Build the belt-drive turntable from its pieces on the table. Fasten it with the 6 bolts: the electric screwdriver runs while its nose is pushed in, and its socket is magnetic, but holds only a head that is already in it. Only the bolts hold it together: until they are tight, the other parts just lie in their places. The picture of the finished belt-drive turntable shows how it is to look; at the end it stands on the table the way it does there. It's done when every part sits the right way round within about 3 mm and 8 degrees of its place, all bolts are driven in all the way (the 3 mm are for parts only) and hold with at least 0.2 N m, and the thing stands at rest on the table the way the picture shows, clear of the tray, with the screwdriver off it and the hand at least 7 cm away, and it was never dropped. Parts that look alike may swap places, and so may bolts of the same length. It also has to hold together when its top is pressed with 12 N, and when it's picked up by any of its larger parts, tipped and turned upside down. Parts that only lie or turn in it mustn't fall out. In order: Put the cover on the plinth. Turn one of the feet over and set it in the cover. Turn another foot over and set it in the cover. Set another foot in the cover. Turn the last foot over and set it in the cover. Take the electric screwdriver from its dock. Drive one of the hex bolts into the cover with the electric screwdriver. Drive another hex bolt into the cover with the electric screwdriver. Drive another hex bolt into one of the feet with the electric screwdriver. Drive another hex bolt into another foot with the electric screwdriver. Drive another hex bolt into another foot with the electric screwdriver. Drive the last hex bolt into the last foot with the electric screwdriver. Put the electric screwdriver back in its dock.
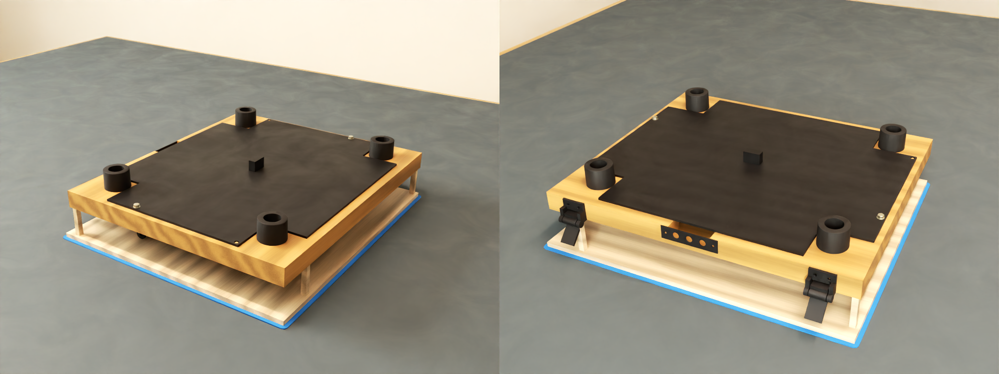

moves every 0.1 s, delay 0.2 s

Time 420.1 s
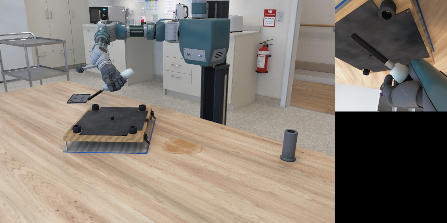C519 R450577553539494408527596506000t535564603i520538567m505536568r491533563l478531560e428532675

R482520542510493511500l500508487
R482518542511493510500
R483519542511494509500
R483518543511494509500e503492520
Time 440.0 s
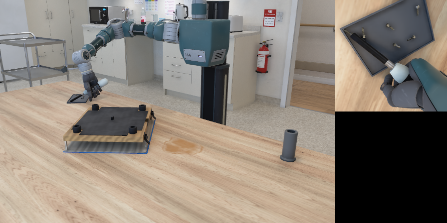C519 R412614635547560435487577562000t535564603i520538567m505536567r491533563l478531560e436534715

R501498497485506496500
R501498498485506495500
R501497498485505495500
R501497498485505495500
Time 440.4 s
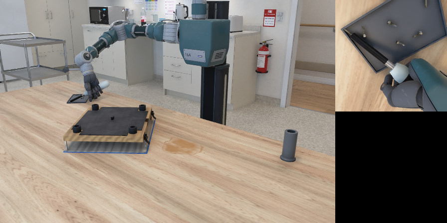C519 R412613633543541420495590543000t535564603i520538567m505536567r491533563l478531560e439537722

R501496498486505494500
R500494498486505492500
R500493499486505491500
R499493500486505491500
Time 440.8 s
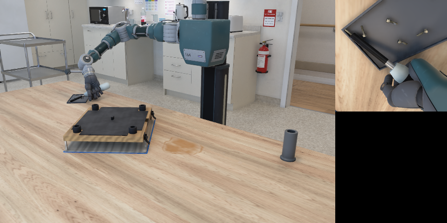C519 R412610631539519410504597522000t535564603i520538567m505536567r491533563l478531560e442539726

R499494501487505491500
R499494500487505491500
R499494500486505491500
R498494501486505490500
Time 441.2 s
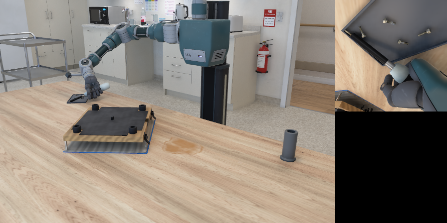C519 R410606631532492406517599498000t535564603i520538567m505536567r491533563l478531560e443541727

R498493501487505490500
R499494501487505490500
R498494501486505490500
R497493502486505490500
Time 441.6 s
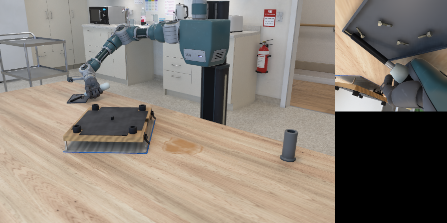C519 R409603632524472407526594478000t535564603i520538567m505536567r491533563l478531560e442543726

R497493503487504490500
R497494503488504491500
R499495502491503493500
R502496502
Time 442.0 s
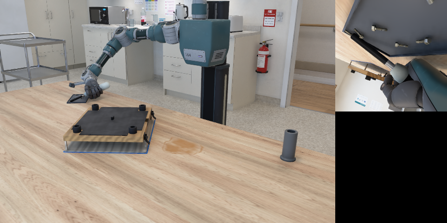C519 R407599633513450414534583456000t535564603i520538567m505536567r491533563l478531560e442546724

R504496501
R505495501
R504493500
R503491500e501494501
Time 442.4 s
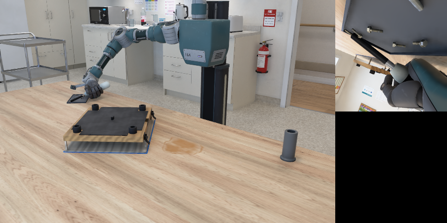C519 R408598634511448415536582454000t535564603i520538567m505536567r491533563l478531560e442546725

R503492500
hold
R502499500
hold
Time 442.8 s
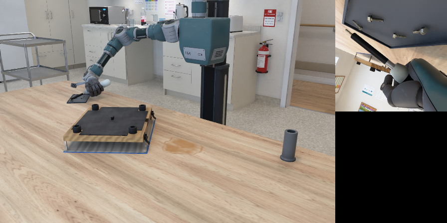C519 R408596634511448415536581454000t535564603i520538567m505536567r491533563l478531560e442544726

hold
hold
hold
hold
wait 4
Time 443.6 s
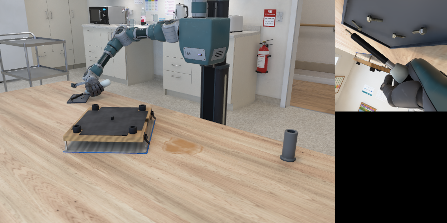C519 R408596634511448415536581454000t535564603i520538567m505536567r491533563l478531560e442544726

hold
hold
hold
hold
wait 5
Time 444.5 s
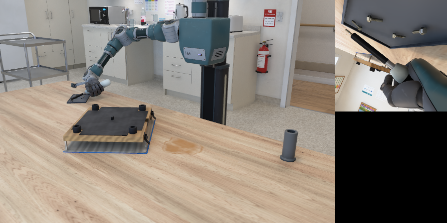C519 R408596634511448415536581454000t535564603i520538567m505536567r491533563l478531560e442544726

hold
hold
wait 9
Ri501508490
hold
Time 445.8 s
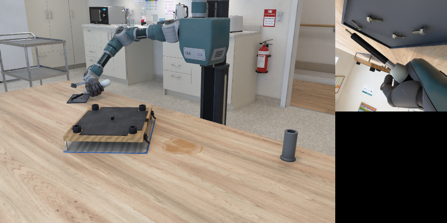C519 R408596634511448415536581454000t535564603i520538567m505536567r491533563l478531560e442544726

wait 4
Rr499510493l500510487
hold
hold
Rr499509492
hold
hold
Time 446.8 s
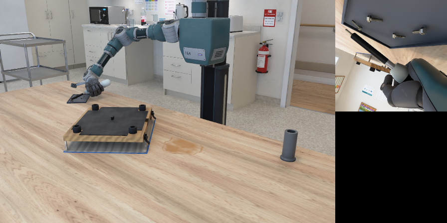C519 R408596634511448415536581454000t535564603i520538567m505536567r491533563l478531560e442544726

hold
hold
Rl499510487
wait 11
Rr498509491
hold
hold
hold
Rr499509492
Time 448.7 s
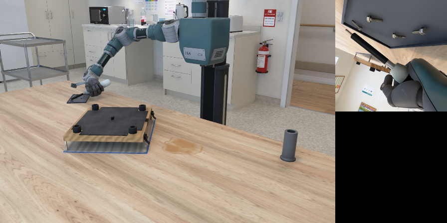C519 R408596634511448415536581454000t535564603i520538567m505536567r490533563l478531560e442544726

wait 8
Ri500509490
R502497499
R504490496502500499500
R507482491503499497500r500509492
R513477482506498494500
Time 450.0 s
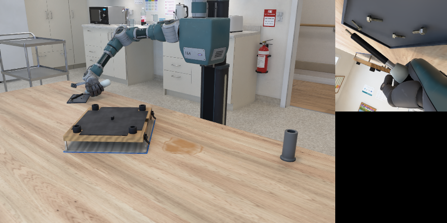C519 R408596634511448415536581455000t535564603i520538567m505536567r490533563l478531560e443544726

R519476473509497491500
R526479467510496489500
R530482465511495488500
R531484463512494487500r499509492
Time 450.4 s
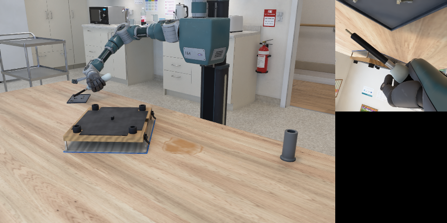C519 R414587625509454411546581463000t535564603i520538567m505536567r491533563l478531560e444541729

R531483462512495487500
R530483462512495487500
R530483463512495487500i501508490e487495479
R530484462512495487500
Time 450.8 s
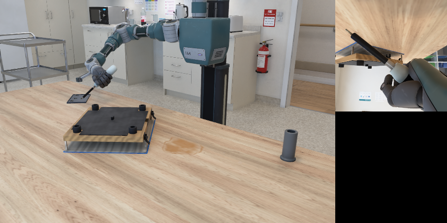C519 R428580606508469405566573481000t535564603i520538567m505536567r491533563l478531560e441540724

R531483460512495487500l500511488
R530483459512495487500r498509492e484491464
R529483459512495487500
R529484461512495487500
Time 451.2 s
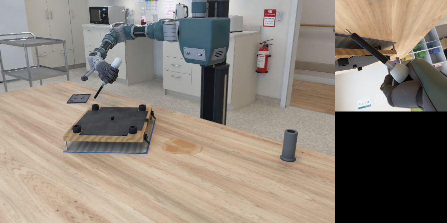C519 R438575591510481402578562496000t535564603i520538567m505536567r491533563l478531560e434537711

R530485462512495487500m500508494e489488457
R530485463512495487500
R529485462512495487500e494487453
R528488463512495487500
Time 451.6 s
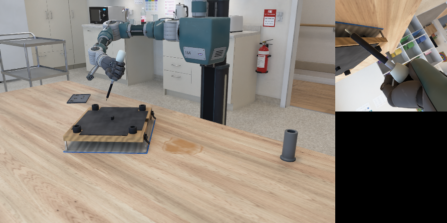C519 R450568573515495401589545511000t535564603i520538567m506536568r490533563l478531560e429532693

R526490464511495488500e500492453
R524501468509496490500
R520510473507497492500
R515512482505498494500l499510488
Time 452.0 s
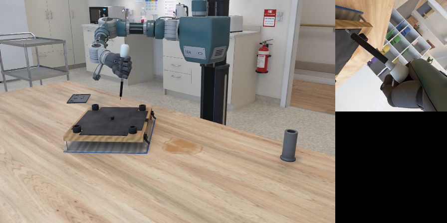C519 R461565557522507403594524523000t535564603i520538567m506536568r490533563l478532560e428530673

R511511489504498496500
R507506495r499510493
hold
Rm500508493
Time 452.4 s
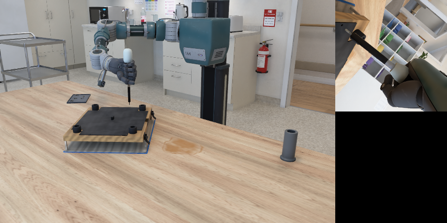C519 R466570550526511404595515528000t535564603i520538567m506536568r490533563l478531560e429533665

Rr499509492
hold
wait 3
Rm499508493
hold
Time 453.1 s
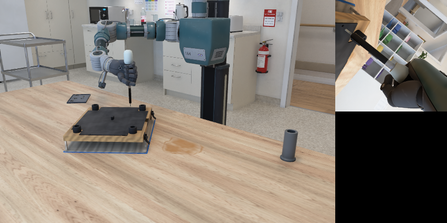C519 R466571550526511404595515528000t535564603i520538567m506536567r491533563l478531560e429533665

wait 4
Rm500508493
Rl499510487
Rr499509491
hold
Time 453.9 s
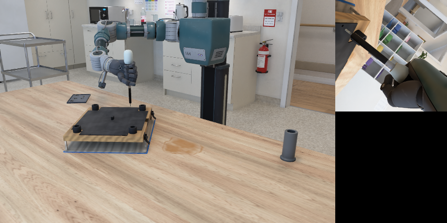C519 R466571550526511404595515528000t535564603i520538567m505536567r491533563l478531560e429533665

hold
hold
Rr499509492
hold
hold
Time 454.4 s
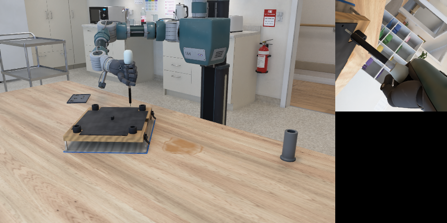C519 R466571550526511404595515528000t535564603i520538567m505536567r491533563l478531560e429533665

hold
hold
hold
hold
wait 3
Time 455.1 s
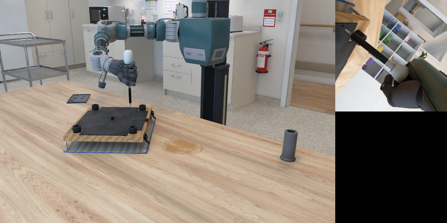C519 R466571550526511404595515528000t535564603i520538567m505536567r491533563l478531560e429533665

hold
hold
hold
Ri501508489
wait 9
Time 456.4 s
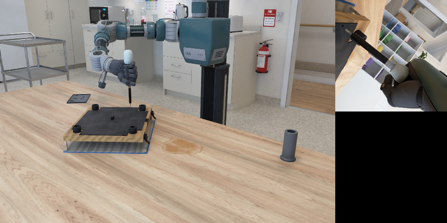C519 R466571550526511404595515528000t535564603i520538567m505536567r491533563l478531560e429533665

Rr499510493
hold
hold
hold
Ri500509490m500508494r499509492l500511488
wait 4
Rl499510488
hold
hold
Rm500508493
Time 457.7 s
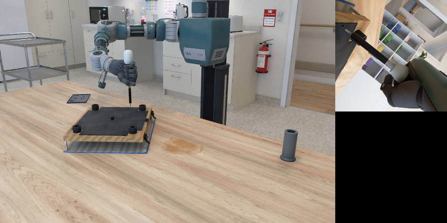C519 R466571550526511404595515528000t535564603i520538567m506536567r491533563l478531560e429533665

hold
Ri501508490
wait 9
Ri501508489r498509491
hold
hold
hold
Rr499509492
hold
Rm499508493
hold
hold
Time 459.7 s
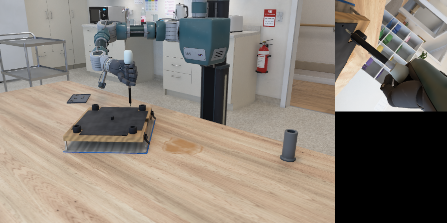C519 R466571550526511404595515528000t535564603i520538567m505536567r491533563l478531560e429533665

hold
hold
hold
Rm500508493
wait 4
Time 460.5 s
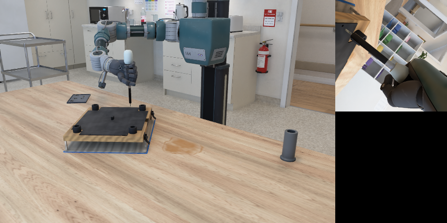C519 R466571550526511404595515528000t535564603i520538567m505536567r491533563l478531560e429533665

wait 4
Rr499509492l499510487
hold
Ri500509490
hold
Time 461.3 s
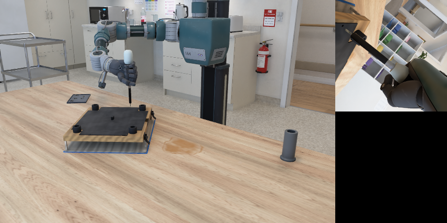C519 R466571550526511404595515528000t535564603i520538567m505536567r491533563l478531560e429533665

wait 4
Rm500508494
Rl499510488
hold
hold
Rr500510493
Ri501508490
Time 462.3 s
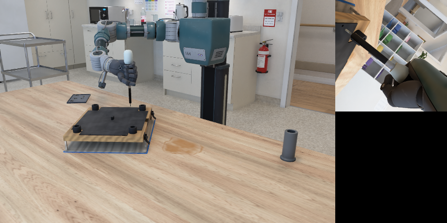C519 R466571550526511404595515528000t535564603i520538567m506536568r491533563l478531560e429533665

hold
Rr499509492
hold
Rm500508493l500510488
hold
hold
Rr498509492
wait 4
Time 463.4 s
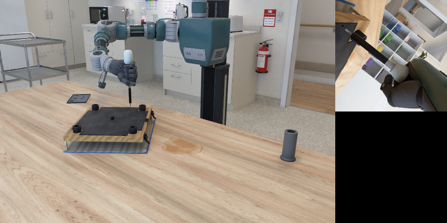C519 R466571550526511404595515528000t535564603i520538567m506536567r491533563l478531560e429533665

R501500501
R501502501
R501503501501500500500r499509492
hold
Rm499508493l499510488
hold
